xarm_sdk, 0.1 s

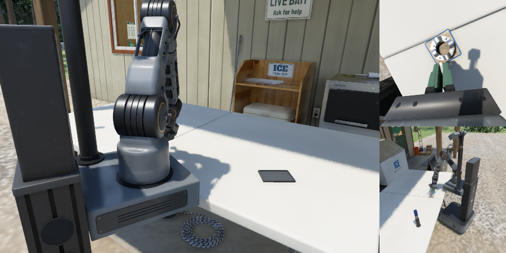R 247 333 54, -9 42 -90, 97 24 1, 6. Base. Camera -137 -617 475, 46 83 -32, 88 -48 0
arm.set_servo_cartesian([247.4, 333.4, 54.1, 179.3, -25.5, 103.9])
arm.set_gripper_position(55)
base.move(0.0, 0.0, 0.0)

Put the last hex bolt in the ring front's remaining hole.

arm.set_servo_cartesian([241.4, 341.6, 45.9, 179.8, -25.8, 103.2])
arm.set_gripper_position(1)
